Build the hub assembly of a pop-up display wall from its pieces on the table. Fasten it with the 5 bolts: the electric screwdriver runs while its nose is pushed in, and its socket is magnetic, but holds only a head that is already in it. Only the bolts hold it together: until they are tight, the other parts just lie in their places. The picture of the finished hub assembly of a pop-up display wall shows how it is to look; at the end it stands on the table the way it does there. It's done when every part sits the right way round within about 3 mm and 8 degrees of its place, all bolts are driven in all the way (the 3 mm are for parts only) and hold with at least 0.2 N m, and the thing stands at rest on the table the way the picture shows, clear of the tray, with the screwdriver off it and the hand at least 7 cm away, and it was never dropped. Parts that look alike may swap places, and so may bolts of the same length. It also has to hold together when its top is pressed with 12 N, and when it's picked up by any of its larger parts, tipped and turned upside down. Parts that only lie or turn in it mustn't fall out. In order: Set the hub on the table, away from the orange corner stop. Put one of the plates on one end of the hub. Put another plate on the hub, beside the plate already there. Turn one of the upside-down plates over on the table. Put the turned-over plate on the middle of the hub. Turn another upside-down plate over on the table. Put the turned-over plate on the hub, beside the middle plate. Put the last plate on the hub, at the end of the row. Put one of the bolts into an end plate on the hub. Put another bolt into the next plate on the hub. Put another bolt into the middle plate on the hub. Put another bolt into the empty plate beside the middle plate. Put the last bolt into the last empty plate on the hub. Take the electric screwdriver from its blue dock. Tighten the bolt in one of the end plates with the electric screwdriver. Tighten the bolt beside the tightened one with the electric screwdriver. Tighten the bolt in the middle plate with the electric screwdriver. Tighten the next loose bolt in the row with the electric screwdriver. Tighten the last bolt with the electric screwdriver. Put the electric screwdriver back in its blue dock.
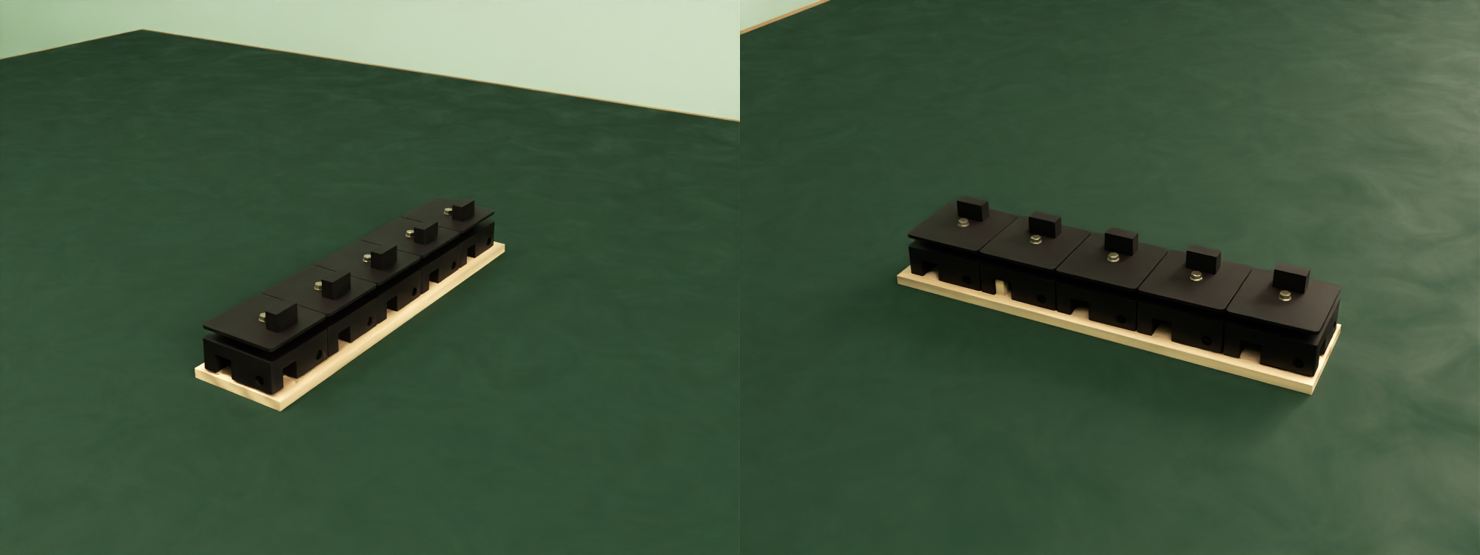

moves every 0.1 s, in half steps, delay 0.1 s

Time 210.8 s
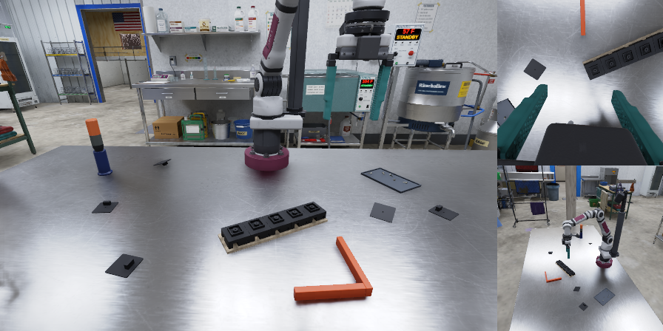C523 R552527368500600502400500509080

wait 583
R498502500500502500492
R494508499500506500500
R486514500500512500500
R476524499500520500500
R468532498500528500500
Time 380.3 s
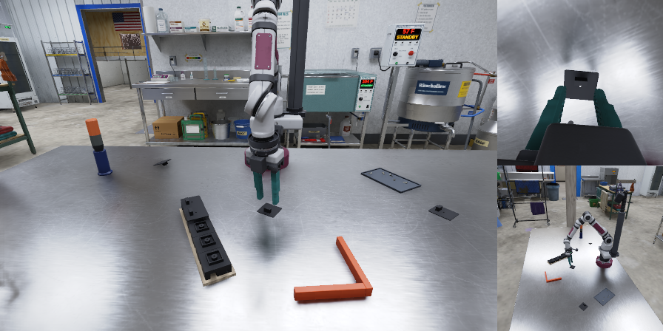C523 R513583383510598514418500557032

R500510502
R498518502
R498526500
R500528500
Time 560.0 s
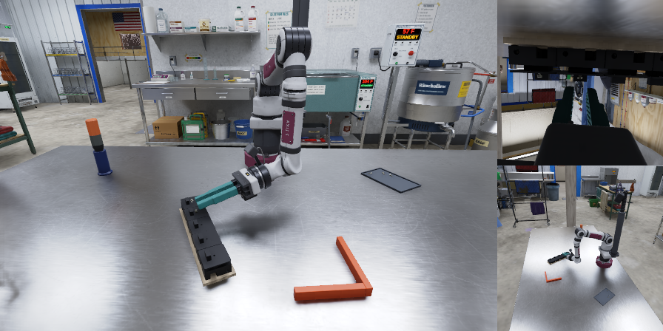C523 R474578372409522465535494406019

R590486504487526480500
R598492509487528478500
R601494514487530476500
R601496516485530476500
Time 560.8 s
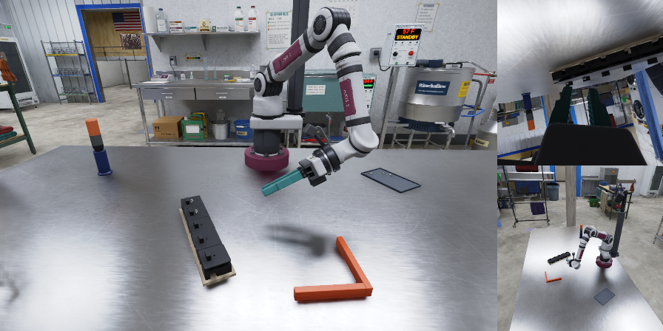C523 R514573376411546494490469405019

R595500529485530476500
R595502531485530476500
R596502534485530476500
R594502535487530476500
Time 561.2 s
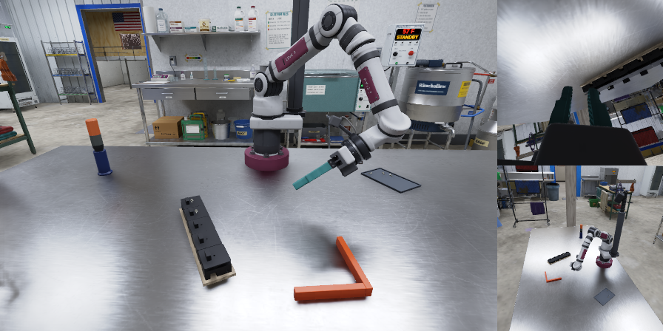C523 R534573382420560505466463414019

R592504539487530476500
R591506543487530476500
R591506543485530476500
R591506545485530476500
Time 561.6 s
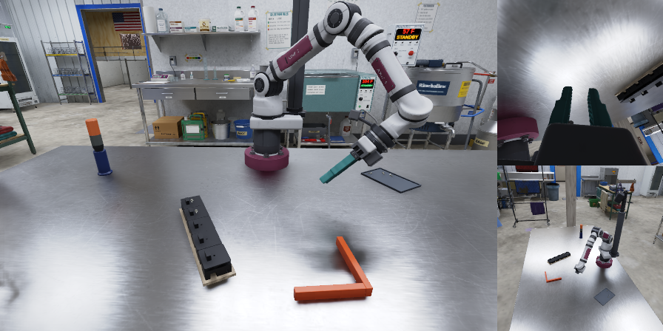C523 R556573392435575514440461430019

R589506545487530476500
R588506547487530476500
R586506550485530474500
R583506556485530474500
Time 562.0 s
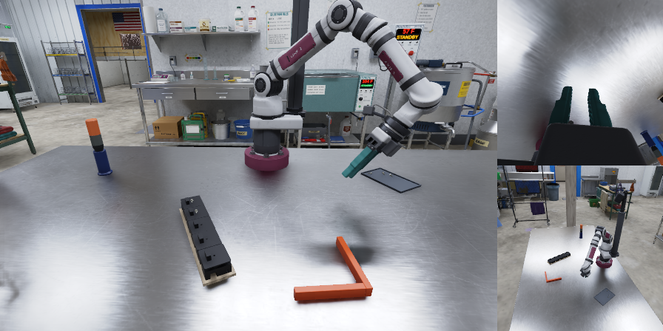C523 R572574400449585516424465446019

R583506558487530476500
R583510560487530476500
R582510564487528476500
R582510566487528474500
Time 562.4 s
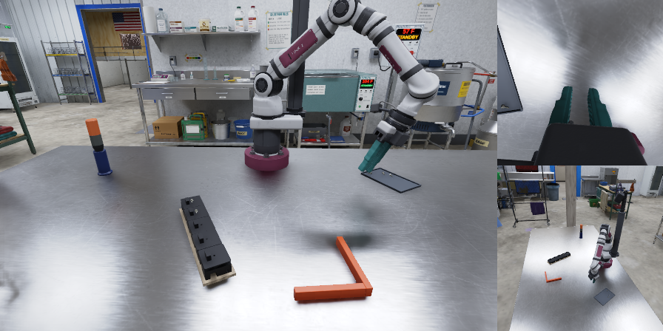C523 R591576414470594514408475469019

R581510568485530474500
R577512569487530476500
R573512571487530476500
R567514568487528476500
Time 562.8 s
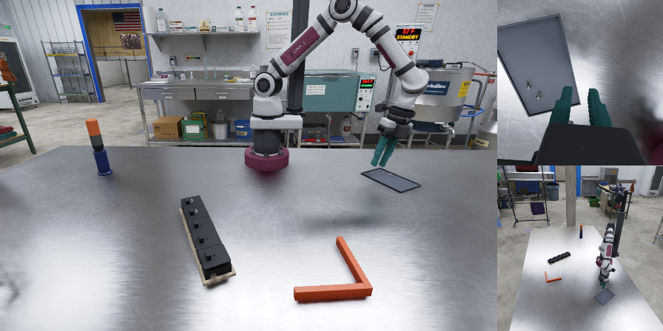C523 R608579429488599507401489491019

R556522560491522479500
R540530544494516485500
R521534521497508492500
R507532507
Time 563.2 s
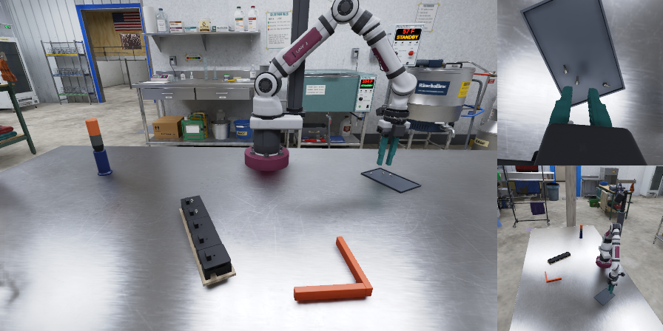C523 R616584438499600502400499504019

R502522502
R502512500
hold
hold
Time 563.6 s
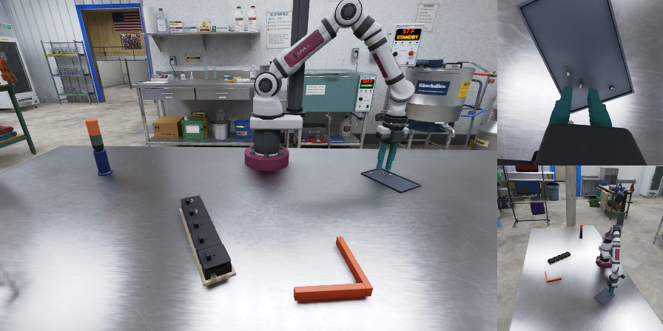C523 R617588438500600502400500504019

hold
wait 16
R500502502500502500494
R500506502
R500510502500502500500
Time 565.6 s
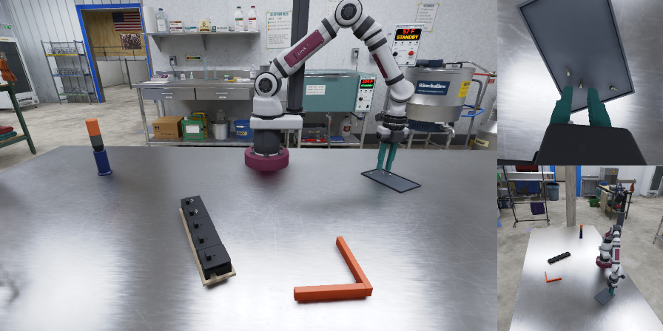C523 R617588438500600502400500504013

R500510500
R500510500
R498510500
R498510500
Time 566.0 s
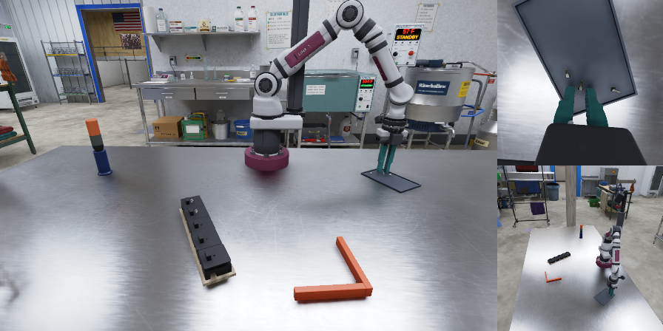C523 R616590439500600502400500505013

R500508500
R500506500
R500500500
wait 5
R500500500500500500487
hold
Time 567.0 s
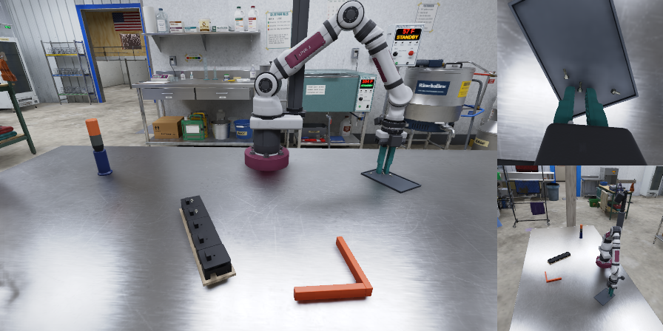C523 R616591438500600502400500505013

hold
hold
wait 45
R500486498
R497468494500498502500
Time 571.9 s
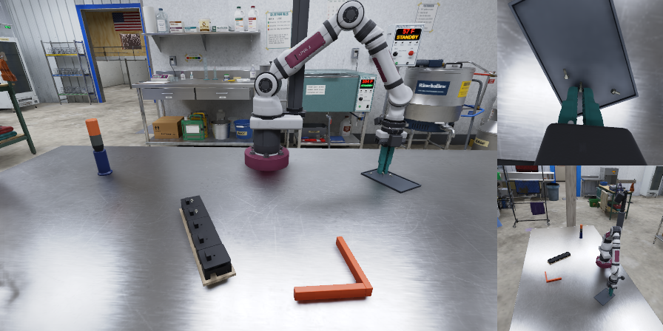C523 R616591438500600502400500505006

R477460477503492506500
R455462457508484513500
R437470443513476520500
R428478436513472524500
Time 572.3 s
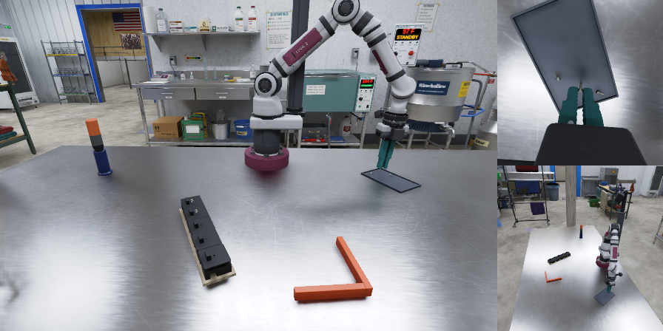C523 R612584434496600505400496499006

R424484433513472526500
R423486433515472526500
R422488435515470526500
R420488438513470524500
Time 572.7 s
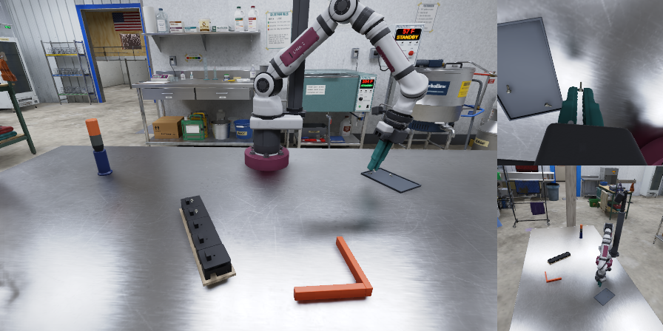C523 R596579420478597514404481477006

R418488438513470524500
R415488440513470526500
R415488442513470526500
R415488444513470526500
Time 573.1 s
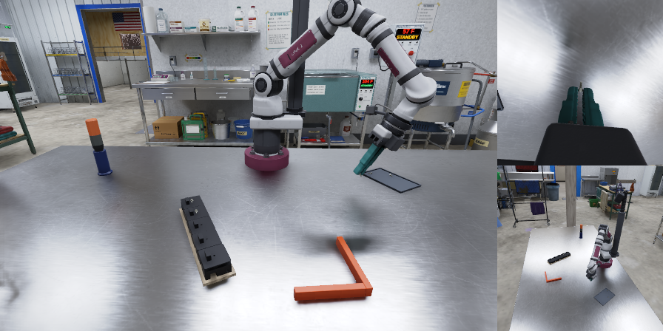C523 R579576407459590517416470455006

R415488446513470526500
R415488446513470526500
R413490445515470526500
R410490447515470526500
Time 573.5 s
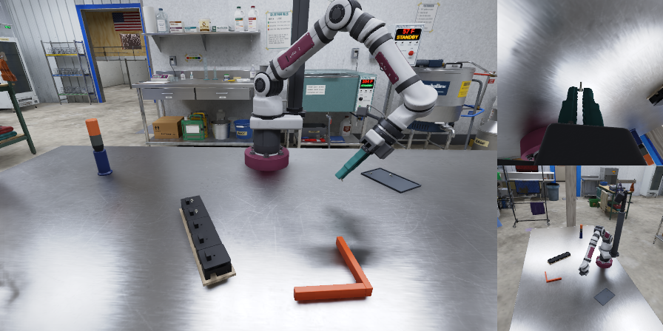C523 R562574396441579516433463436006

R410490449513470524500
R410492453513470524500
R412494453513470526500
R414496452515470526500
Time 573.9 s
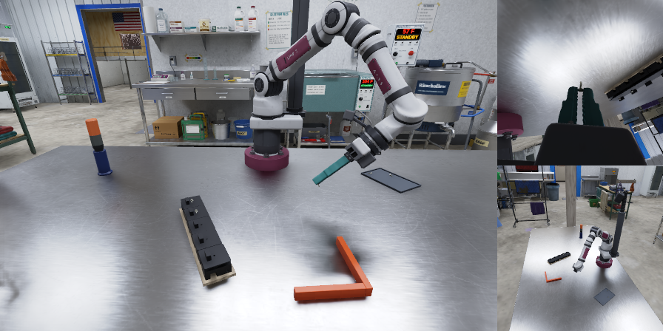C523 R543572385426567510454462420006

R412496453515470524500
R409496455513468524500
R409498455513468524500
R411500457515470524500
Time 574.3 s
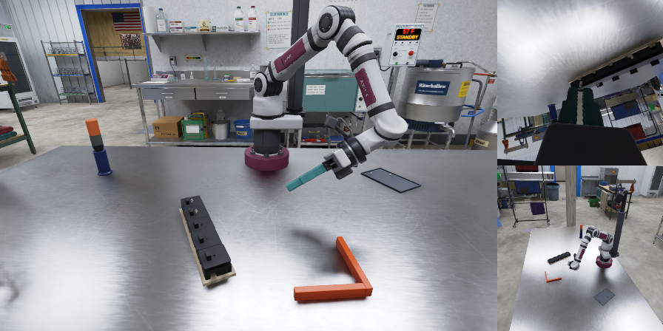C523 R524571376415553500479466408006

R411500459515470524500
R406500461513468524500
R406502465515470524500
R408502467515470524500
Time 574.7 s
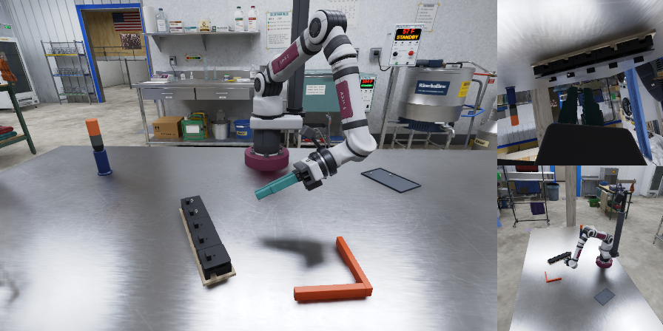C523 R505572368409539486504475403006

R407504469515470524500
R409506471513470522500
R422510477511474520500
R438516483510478516500
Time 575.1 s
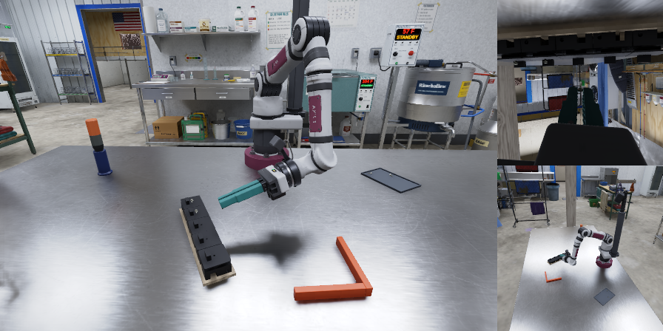C523 R485572361408526471527488404006

R463526491507486509500
R486532496
R496526499
R498514500
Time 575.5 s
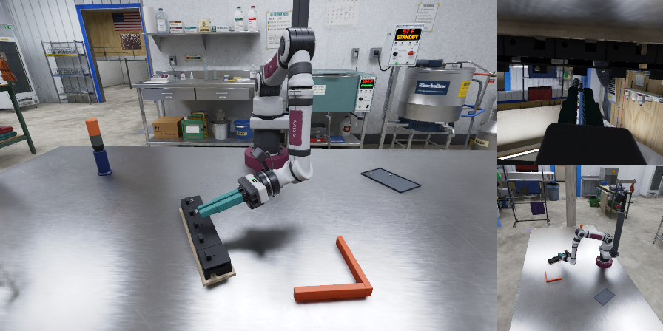C523 R476578359409520463537496407006

R500506498
hold
hold
hold
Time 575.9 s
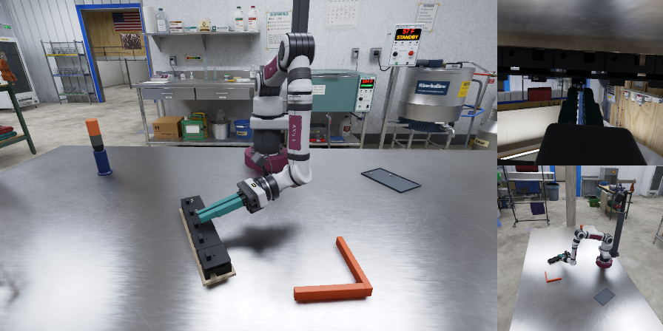C523 R476579359410521463537495407006

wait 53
R498500502
R498504502
R498506502
R498506502
R498504502
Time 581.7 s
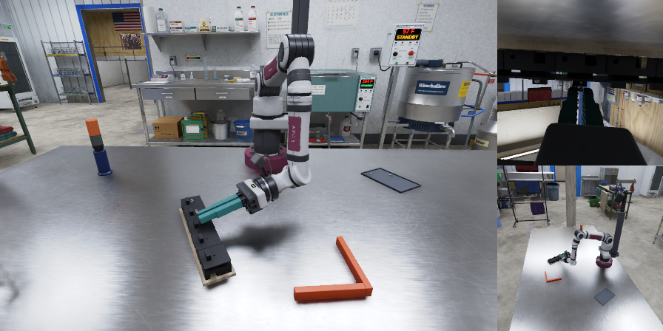C523 R476580359410521463537495407006

R500504502
R500504500
R500504500
hold
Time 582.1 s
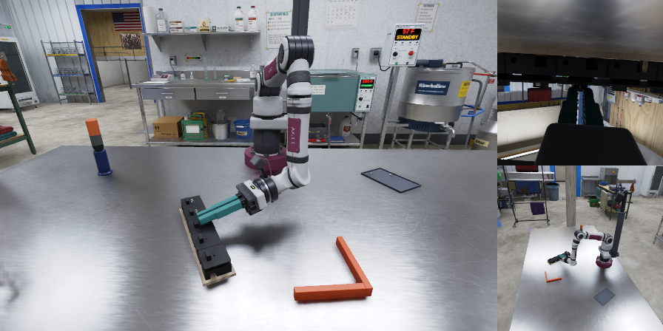C523 R475581360410521463537496407006

R500502500
R500502500
hold
hold
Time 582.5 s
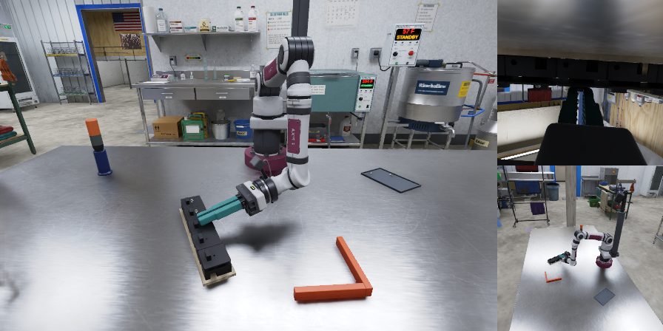C523 R475582360410521463537495407006

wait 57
R500502502
R500504502
hold
R500502500
hold
hold
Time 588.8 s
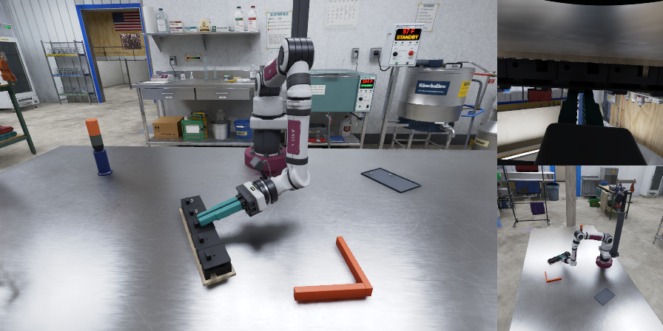C523 R475582360410521462537495407006

R498502500
hold
R500502498
R502502498500500500500
hold
R502500500
hold
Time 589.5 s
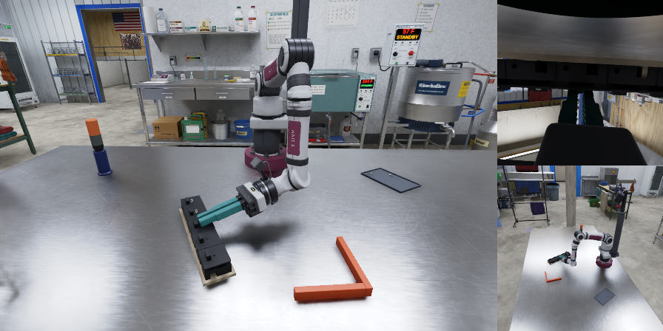C523 R476582360410520463537495407006

R500500502
hold
R500498502
R500498502500500500514
R500498500500500500509
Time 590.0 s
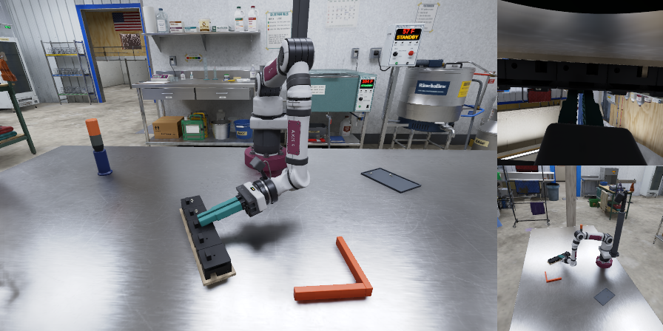C523 R475582360410521462538495407006

hold
hold
hold
hold
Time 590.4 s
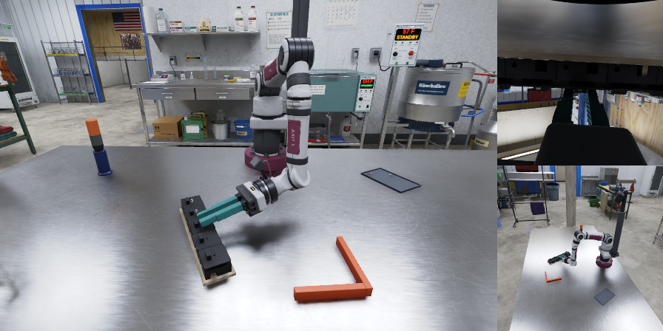C523 R476582360410521462538495407015

hold
hold
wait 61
R500498500
R504486501500502500500
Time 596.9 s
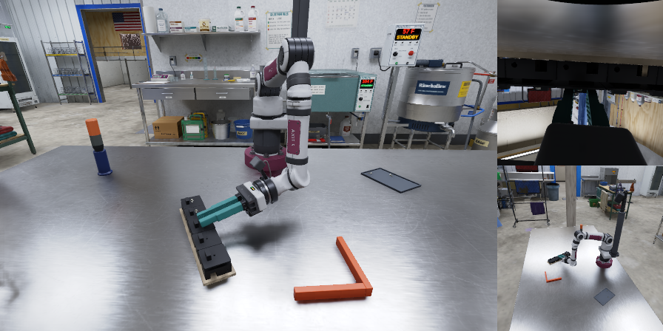C523 R476582360410521462538495407015

R510472503498504498504
R539468511495510489500
R572474520492518483500
R593482529491524477500
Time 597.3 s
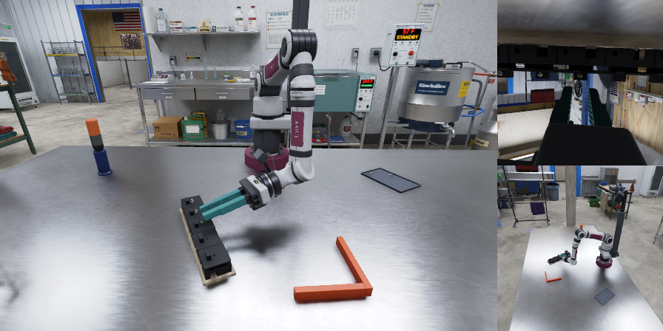C523 R481577361409524466533491406019

R602486534489526474500
R606490535490526472500
R606494535490528472500
R608496537490528472500
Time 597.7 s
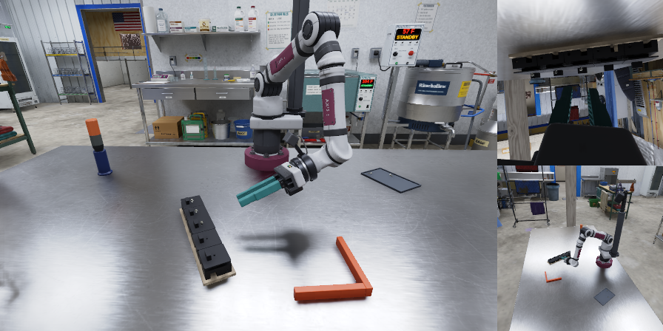C523 R500574367410537478516481403019

R608498539490528472500
R607500543490528470500
R605502547490528470500
R603504547490528470500
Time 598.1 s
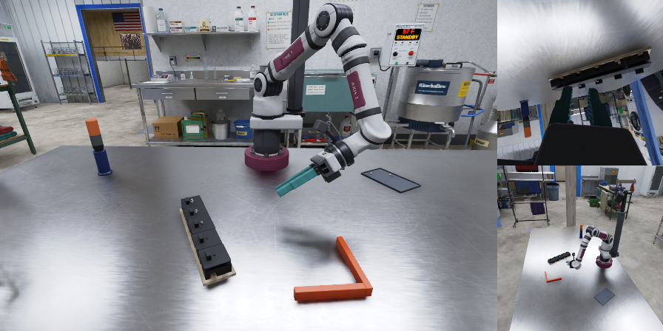C523 R523573375416553491492472404019

R603504547490530470500
R604504551492530471500
R605506555492528471500
R605506555490528470500
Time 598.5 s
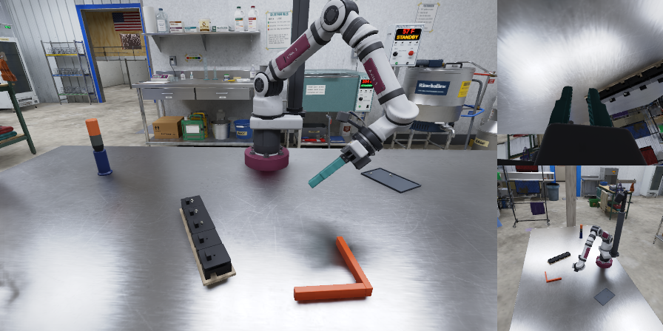C523 R547573387429571503464468412019

R604506553490528470500
R601506554490528470500
R601508556490528470500
R599510560490528470500
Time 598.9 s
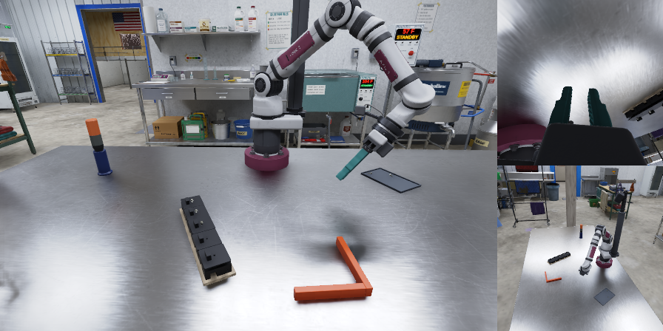C523 R569574398446584508442470424019

R596512564492528471500
R596512566492528471500
R596512568490528470500
R597512570490528470500
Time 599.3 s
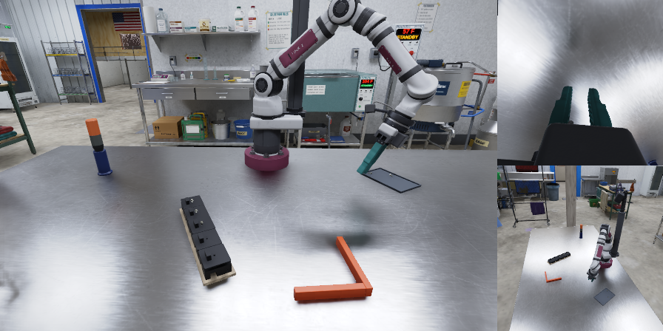C523 R587576409463592509426476437019

R597512572490528468500
R597514570490528468500
R596516568492526471500
R583520560493522475500
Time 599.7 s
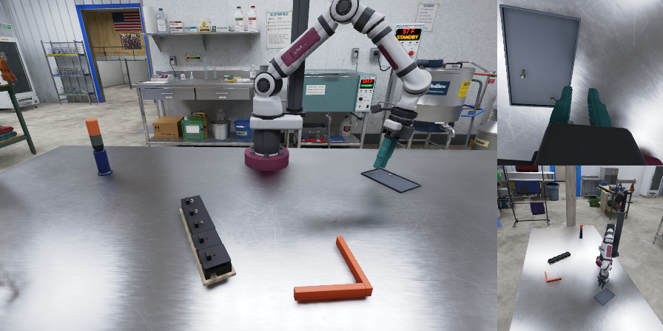C523 R609579426486599505410490457019

R564526549495518479500
R538534530498512486500
R517536510
R504528501
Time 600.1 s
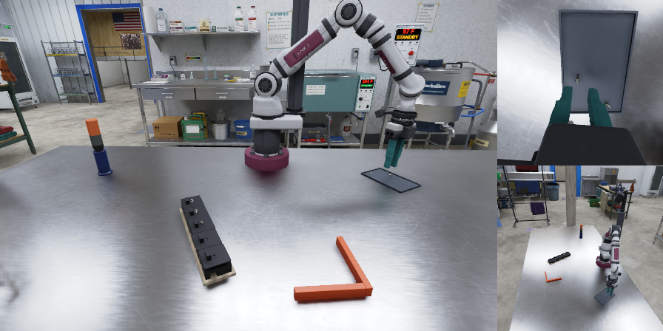C523 R620585434498600502406499467019

R500514498
hold
hold
hold
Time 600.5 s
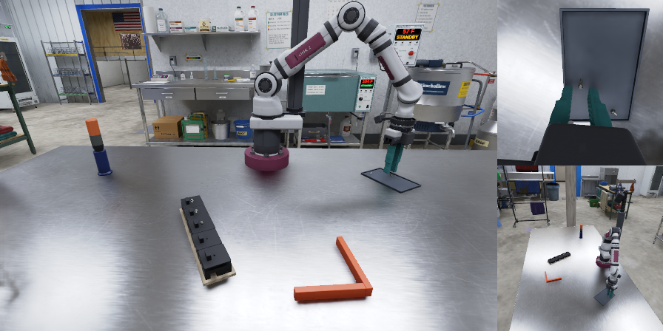C523 R620588434499600502405500467019

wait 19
R500500500500500500492
hold
hold
hold
hold
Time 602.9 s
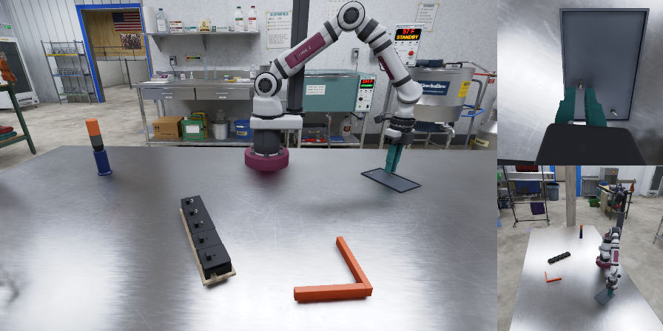C523 R620588434499600502406500467011

R500504500498500500500
R500508500
R498510500
R498508500
